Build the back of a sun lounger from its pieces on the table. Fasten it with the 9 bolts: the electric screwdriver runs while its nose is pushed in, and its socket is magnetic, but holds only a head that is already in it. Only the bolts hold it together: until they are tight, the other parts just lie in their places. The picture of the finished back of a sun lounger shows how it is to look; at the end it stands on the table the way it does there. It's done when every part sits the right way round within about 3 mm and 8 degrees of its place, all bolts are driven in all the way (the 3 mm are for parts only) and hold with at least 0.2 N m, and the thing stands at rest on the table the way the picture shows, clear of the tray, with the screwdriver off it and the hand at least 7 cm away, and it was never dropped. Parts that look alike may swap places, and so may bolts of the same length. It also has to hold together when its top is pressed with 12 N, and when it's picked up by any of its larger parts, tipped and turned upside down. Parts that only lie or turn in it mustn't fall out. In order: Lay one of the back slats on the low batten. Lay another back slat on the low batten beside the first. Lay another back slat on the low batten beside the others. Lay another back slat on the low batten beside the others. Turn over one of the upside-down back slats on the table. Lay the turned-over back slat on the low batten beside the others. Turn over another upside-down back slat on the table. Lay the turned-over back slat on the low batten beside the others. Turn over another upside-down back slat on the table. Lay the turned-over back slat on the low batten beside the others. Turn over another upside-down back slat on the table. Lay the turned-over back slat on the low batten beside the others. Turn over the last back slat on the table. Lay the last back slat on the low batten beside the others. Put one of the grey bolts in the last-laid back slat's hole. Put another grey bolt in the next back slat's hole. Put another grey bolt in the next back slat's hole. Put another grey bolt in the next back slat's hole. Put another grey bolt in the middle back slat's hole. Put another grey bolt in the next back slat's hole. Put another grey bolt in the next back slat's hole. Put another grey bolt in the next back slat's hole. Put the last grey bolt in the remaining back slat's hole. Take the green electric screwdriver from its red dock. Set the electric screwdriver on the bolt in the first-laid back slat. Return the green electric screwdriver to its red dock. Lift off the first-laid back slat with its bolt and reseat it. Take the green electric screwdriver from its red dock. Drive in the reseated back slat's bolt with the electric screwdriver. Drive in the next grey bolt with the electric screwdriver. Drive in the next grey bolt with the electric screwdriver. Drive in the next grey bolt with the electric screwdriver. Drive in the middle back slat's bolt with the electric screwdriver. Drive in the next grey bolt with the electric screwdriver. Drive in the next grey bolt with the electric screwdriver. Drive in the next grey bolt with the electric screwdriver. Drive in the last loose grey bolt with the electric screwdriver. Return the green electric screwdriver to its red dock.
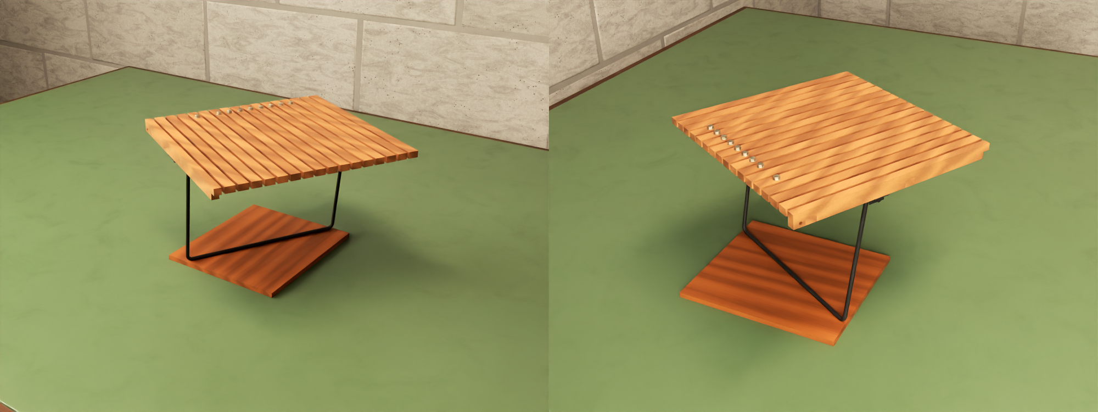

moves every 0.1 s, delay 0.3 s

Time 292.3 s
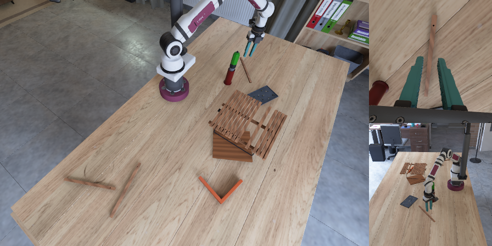C560 R597664462499600500599501510024

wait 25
R500508500
R500520500
R501527501
R501529502500501500500
R500525502
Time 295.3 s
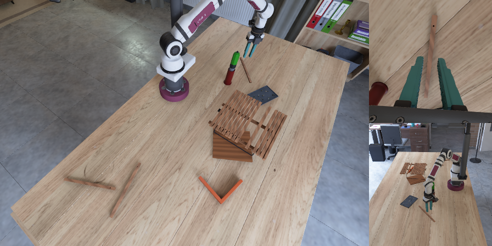C560 R597666462499600500599501510024

R500517501
R500511500
R500506500
R500504500
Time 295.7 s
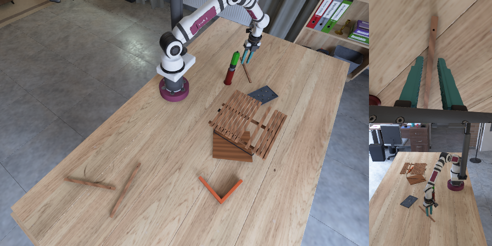C560 R597678463499600500600501509024

hold
R500501499
R500501500500500500483
hold
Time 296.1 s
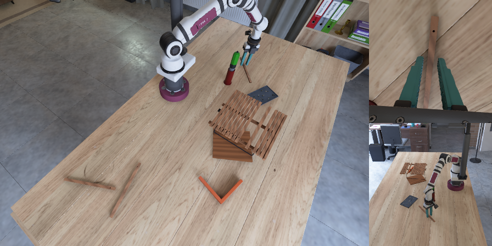C560 R597681463499600500600501509024

R500500500
hold
hold
R500500500500500500496
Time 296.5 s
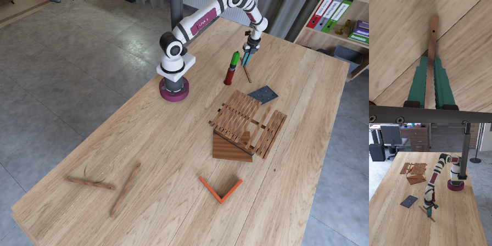C560 R597681463499600500600501509010

hold
hold
R500500500500500500504
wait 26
R500493499
R501481496500499500500
R506473487500494499500
R514469475500487498500
R518469465500483497500
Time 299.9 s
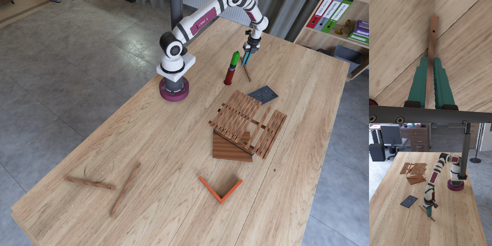C560 R597679462499600500600501510010

R518470461499481497500
R516471459498481497500
R514470456498481497500
R510470456497481497500
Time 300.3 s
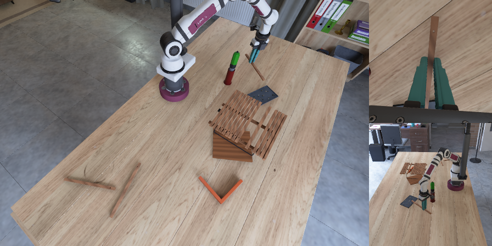C560 R603665451503600502595496530010

R507471457496481496500
R504472456496481497500
R503471455496481497500
R500471454495481497500
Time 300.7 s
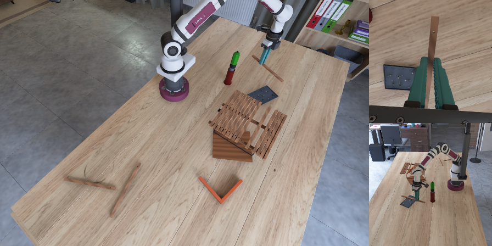C560 R609652432508600501582493556010

R497473453494481498500
R494475452494480499500
R493479451493479500500
R491483450493479501500
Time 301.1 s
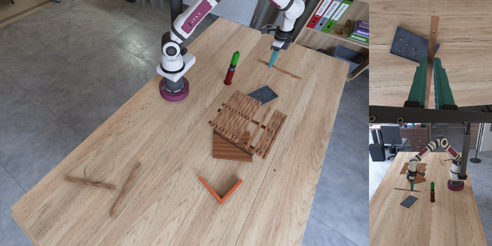C560 R609641415513599499565492575010

R488486450493478502500
R484488449493478503500
R482490448493478503500
R480493449493477504500
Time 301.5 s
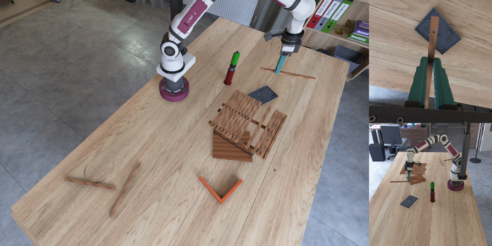C560 R606630391515599495534499594010

R478496451493477506500
R476498452494477507500
R474501452495477507500
R472505454497476508500
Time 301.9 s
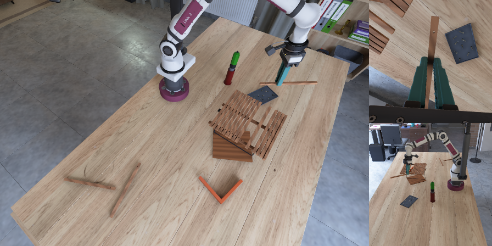C560 R597626369513599491499509600010

R471507456498476508500
R469508457498477508500
R465508459499477508500
R463508462500476508500
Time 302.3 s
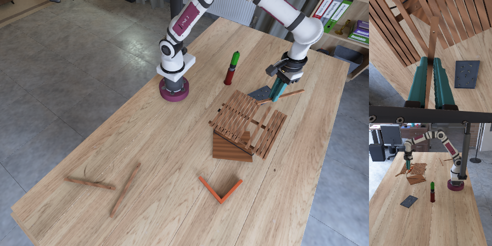C560 R586627348506599490463511592010

R462509464501476508500
R467510470502480506500
R477512480501487504500
R487511489500493503500
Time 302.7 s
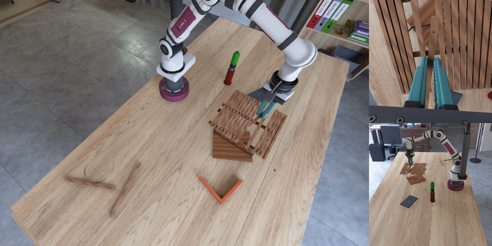C560 R571631331499600492432505573010

R495507495
R500503499500499500500
hold
hold
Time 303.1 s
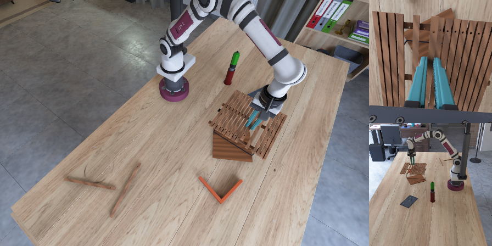C560 R562635324495600493420500560010

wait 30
R500501500
R500504500
R500505500
R500505500
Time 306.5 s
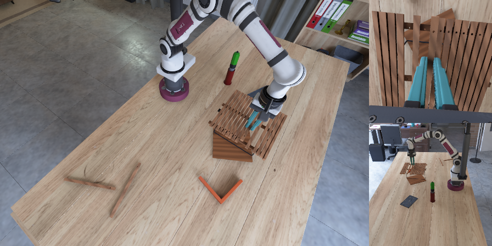C560 R562635324495600493420500560010

R500504500
R500504500500499500500
hold
R500503500
